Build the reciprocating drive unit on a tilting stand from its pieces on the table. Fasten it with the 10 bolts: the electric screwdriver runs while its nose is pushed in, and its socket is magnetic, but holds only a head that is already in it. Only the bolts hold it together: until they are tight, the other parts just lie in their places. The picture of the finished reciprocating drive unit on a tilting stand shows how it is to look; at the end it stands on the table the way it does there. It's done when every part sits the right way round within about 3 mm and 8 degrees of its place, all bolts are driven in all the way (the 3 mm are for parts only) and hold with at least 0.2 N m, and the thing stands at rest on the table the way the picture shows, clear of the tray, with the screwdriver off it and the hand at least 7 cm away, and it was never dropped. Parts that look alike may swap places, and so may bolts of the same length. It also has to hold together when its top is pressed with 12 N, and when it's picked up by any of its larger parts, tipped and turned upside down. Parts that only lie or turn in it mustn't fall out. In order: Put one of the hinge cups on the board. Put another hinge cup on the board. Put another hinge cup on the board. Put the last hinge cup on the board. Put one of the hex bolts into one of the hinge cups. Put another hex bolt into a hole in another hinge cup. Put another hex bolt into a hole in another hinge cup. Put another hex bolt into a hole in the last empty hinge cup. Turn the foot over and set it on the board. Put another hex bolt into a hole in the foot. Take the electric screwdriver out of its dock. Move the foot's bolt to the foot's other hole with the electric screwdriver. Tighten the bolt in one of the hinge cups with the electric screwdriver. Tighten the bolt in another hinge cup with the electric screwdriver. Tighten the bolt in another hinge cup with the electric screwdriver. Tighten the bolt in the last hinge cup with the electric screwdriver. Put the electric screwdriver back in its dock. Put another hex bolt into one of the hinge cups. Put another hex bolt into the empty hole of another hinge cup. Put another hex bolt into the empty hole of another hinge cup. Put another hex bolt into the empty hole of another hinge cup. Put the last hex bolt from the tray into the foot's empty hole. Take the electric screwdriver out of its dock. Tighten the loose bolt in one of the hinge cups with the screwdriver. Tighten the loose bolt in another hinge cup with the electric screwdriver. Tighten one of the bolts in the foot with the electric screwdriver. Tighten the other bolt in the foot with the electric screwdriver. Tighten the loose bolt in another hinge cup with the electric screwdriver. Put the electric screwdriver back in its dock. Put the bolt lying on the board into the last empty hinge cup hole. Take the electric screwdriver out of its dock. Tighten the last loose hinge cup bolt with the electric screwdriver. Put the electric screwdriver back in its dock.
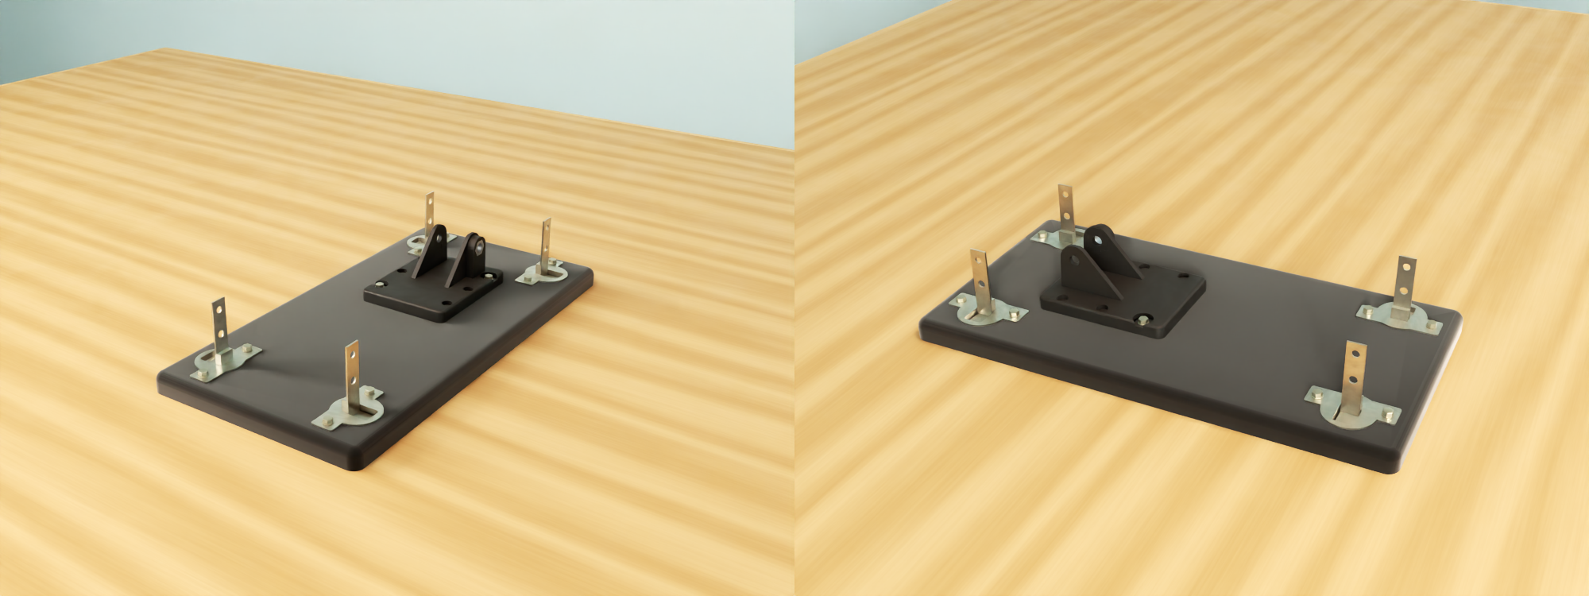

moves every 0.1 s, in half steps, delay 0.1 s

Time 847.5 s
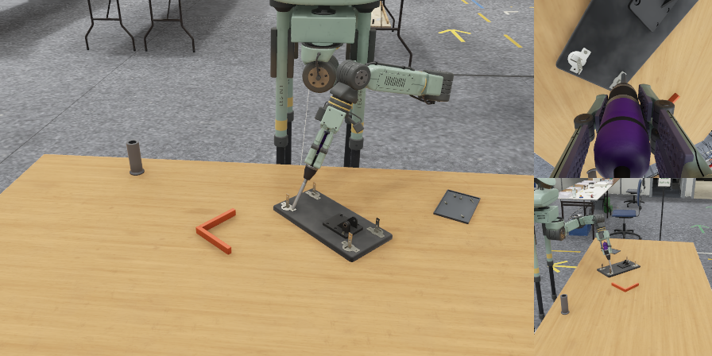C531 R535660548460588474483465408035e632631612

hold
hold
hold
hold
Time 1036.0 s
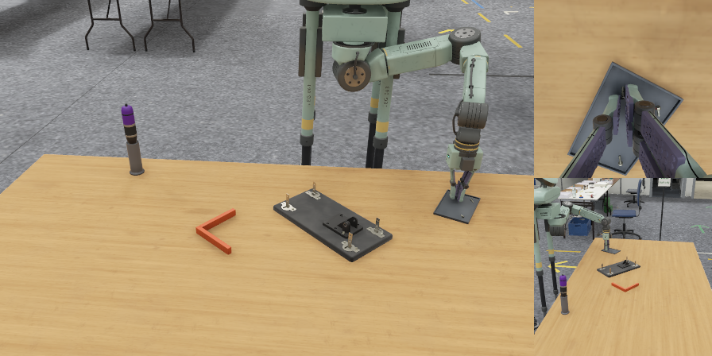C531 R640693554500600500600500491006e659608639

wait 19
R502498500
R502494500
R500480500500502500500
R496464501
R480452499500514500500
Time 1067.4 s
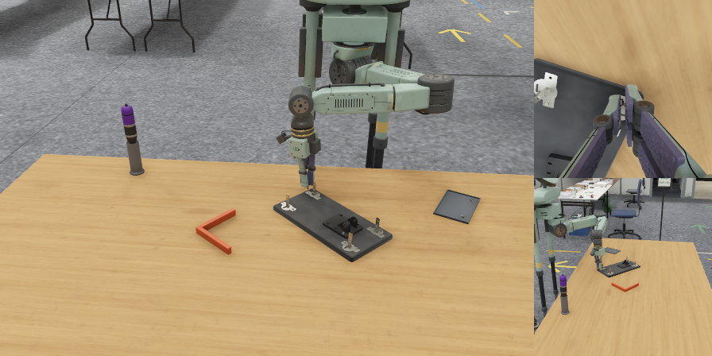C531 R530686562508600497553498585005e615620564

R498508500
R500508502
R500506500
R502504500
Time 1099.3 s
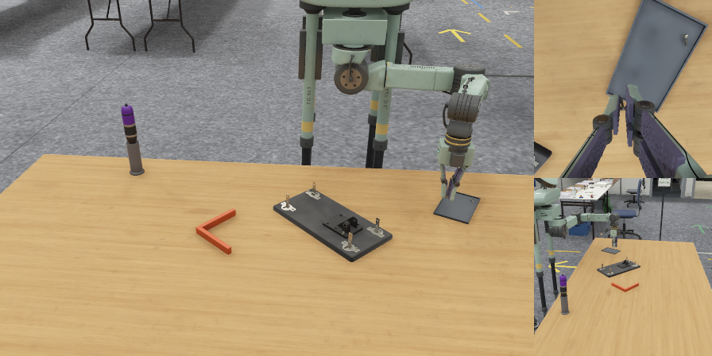C531 R620679536500600500595499470006e658629618

R406474495502568500500
R408470498500566502500e483484451
R408474496500568502500
R407480494500568500500
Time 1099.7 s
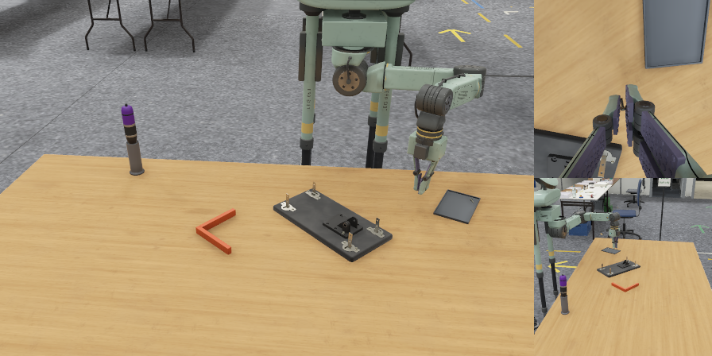C531 R601673536500600500570500429006e654626608

R405490493502568500500
R406494495500568500500e469496441
R403498499500570502500
R405500499500568502500
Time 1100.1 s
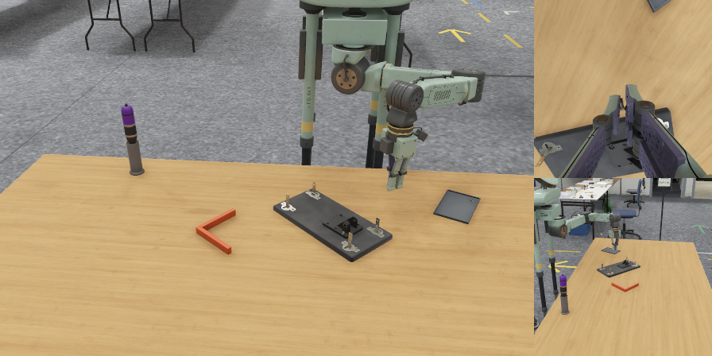C531 R582672535501600500528500404006e648626595

R404500497500568502500e458500438
R405500499500566500500
R405498499500568500500
R405498499500568502500
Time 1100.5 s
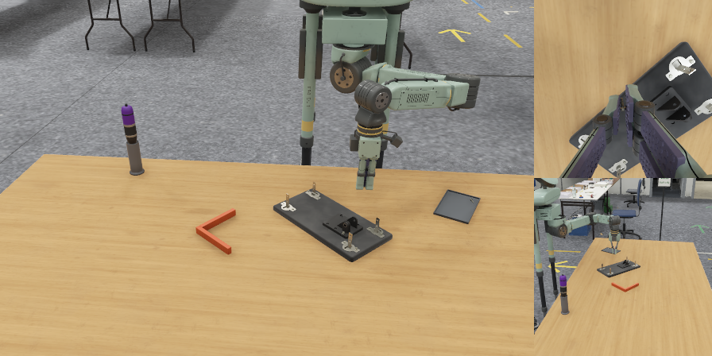C531 R562672535501600500479500402006e638626582

R405498499500566502500e442500442
R403500503500568502500
R401500500500570500500
R400502498500568500500e425500446
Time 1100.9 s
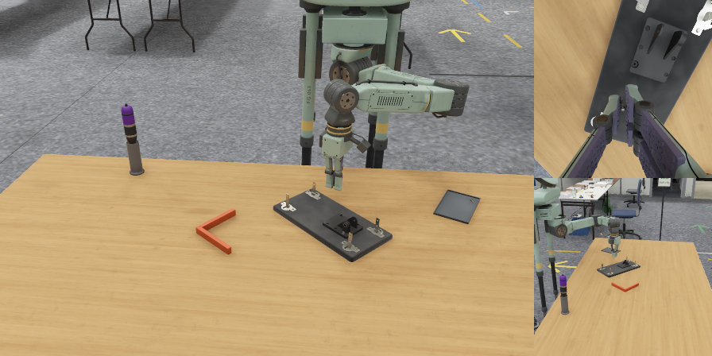C531 R540672535500600500431501427006e624627570

R400500498500568500500
R401500500500568502500
R402498496500568502500e419496460
R406504495500566502500
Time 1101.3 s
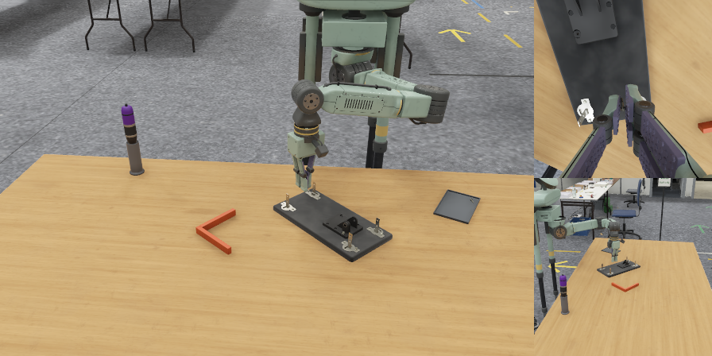C531 R520672535501600501406501467006e607626560

R405510493500568502500
R401520494500568502500e412508472
R400526496498570501500
R408526498498568501500
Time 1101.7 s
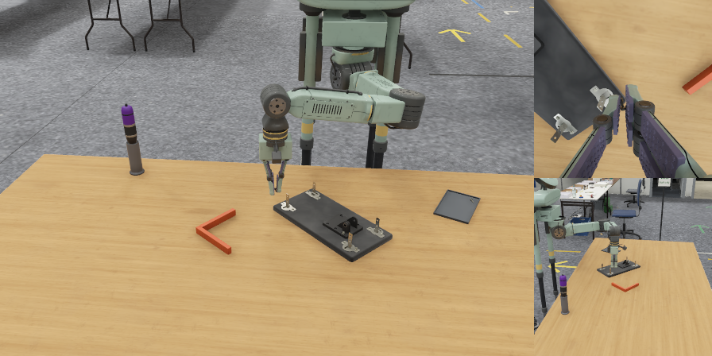C531 R499676534500600500401500516006e589627554

R410526498498568501500
R410528496500568502500e416508492
R412528497500566502500
R415528495500562502500
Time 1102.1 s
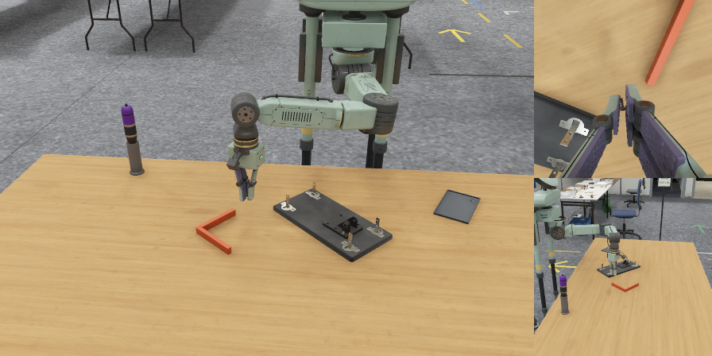C531 R483681534500600501416500555006e571630553

R435528496498548501500
R455530497498530501500e458508502
R478528497498514501500
R492522498
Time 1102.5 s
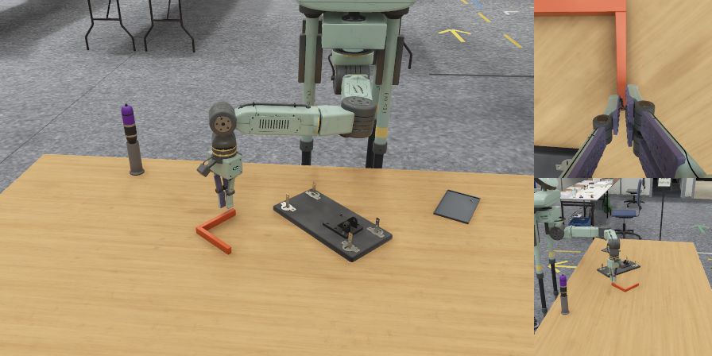C531 R473686534500600500432500574006e561632553

R502514500
R502504500500500500500
hold
hold
hold
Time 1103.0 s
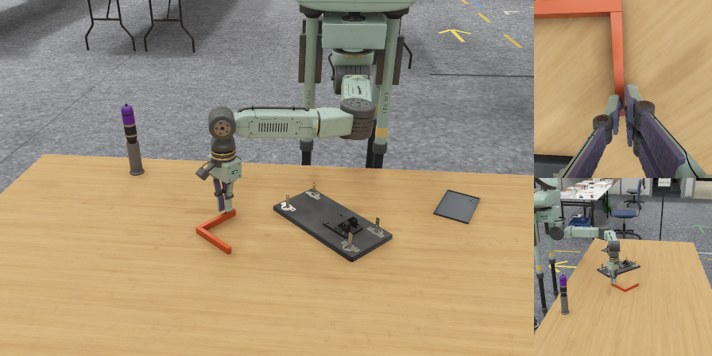C531 R473688534500600500433500574006e561633553

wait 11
R500502500
R500504502
R500508502
R501508502
hold
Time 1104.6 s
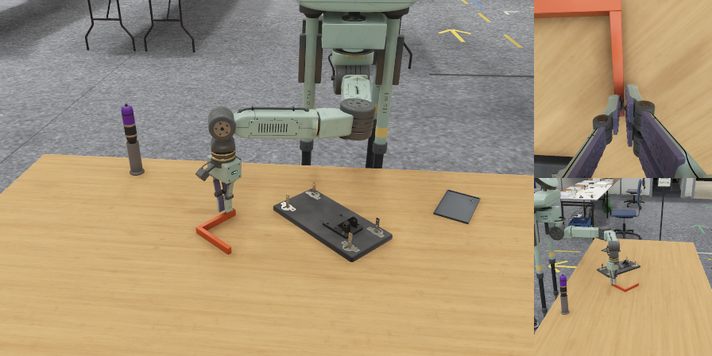C531 R473689534500600500433500574006e561634553

hold
hold
hold
R500502500
hold
hold
R500500500
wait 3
R500500500500500500514
R500500500500500500506
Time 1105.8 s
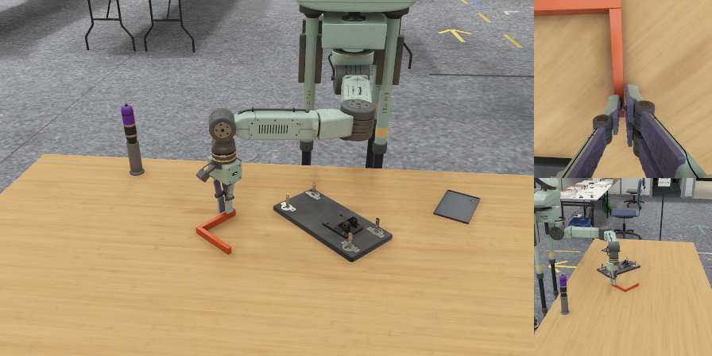C531 R473690534500600500433500574006e561634553

hold
hold
hold
R500498500
R502494500
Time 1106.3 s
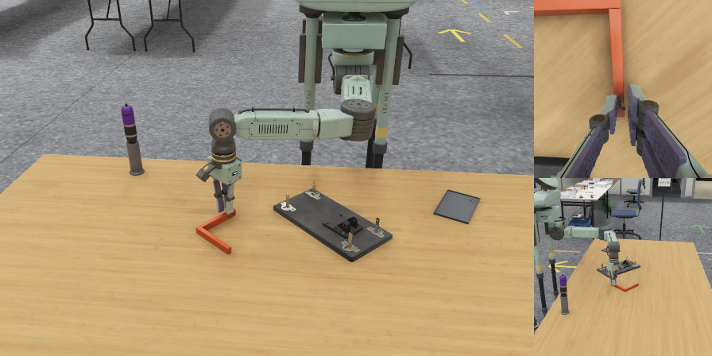C531 R473689534500600500433500574012e561634553

R502482500
R502472500498500501504
R504470501489498510500
R505478503477498519500
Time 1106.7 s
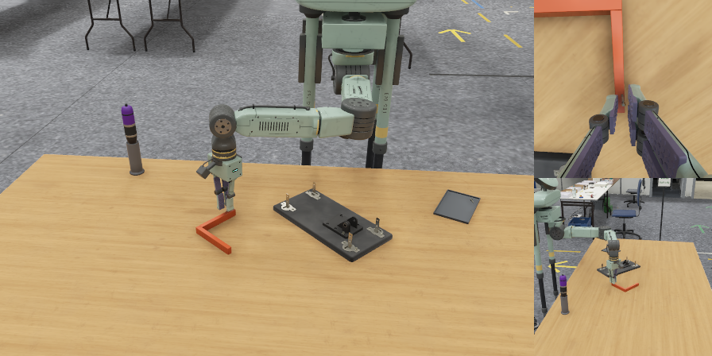C531 R474685534497600497432500574012e564632553

R509490506464496530500
R510500511456494537504e594506503
R511504513452494544504
R511504515452494546497
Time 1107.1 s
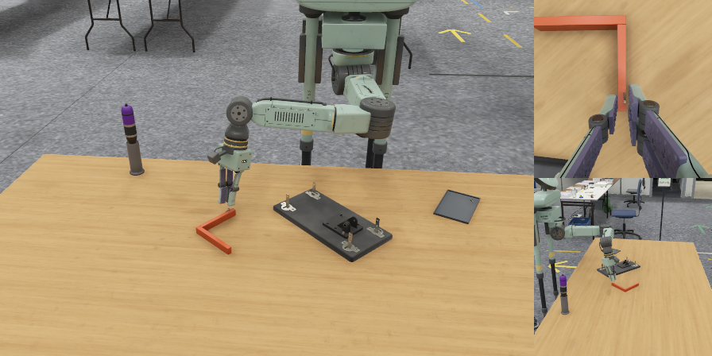C531 R476684536474591468429505570016e582633553

R510506517452494546500
R510506517452494546500
R511504515451496548500
R511502513451496548500
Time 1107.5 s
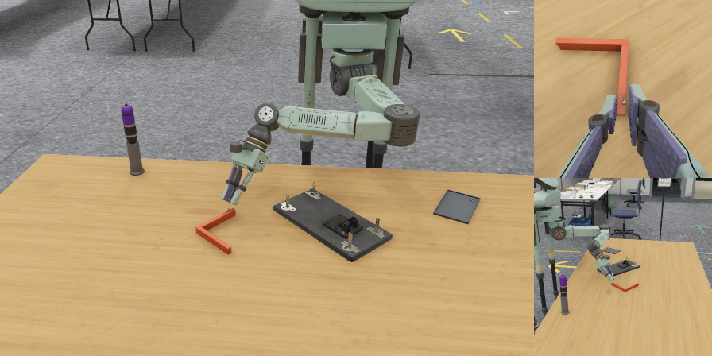C531 R478685539453567443425504566013e597645557

R509504513455498542500
R508506510460498537500
R501512502473498526500
R497522495484498517500
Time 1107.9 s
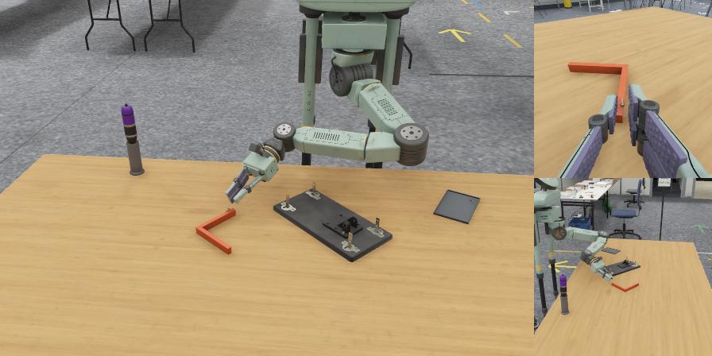C531 R480686542439532428424500564013e604662563

R494520490
R496516491
hold
hold
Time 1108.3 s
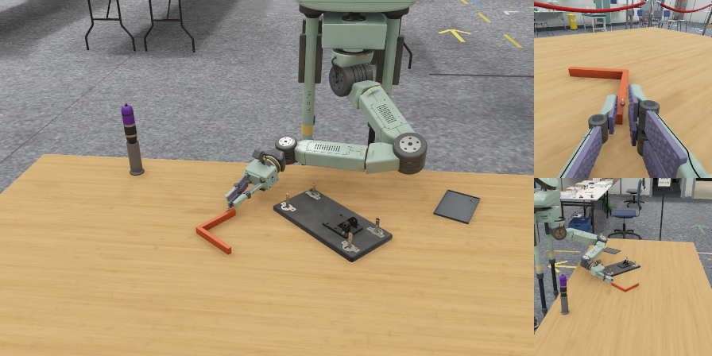C531 R478689540438526426423500564013e604666564

hold
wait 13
R498502500
R497502497498502500500
R495502495498504500500
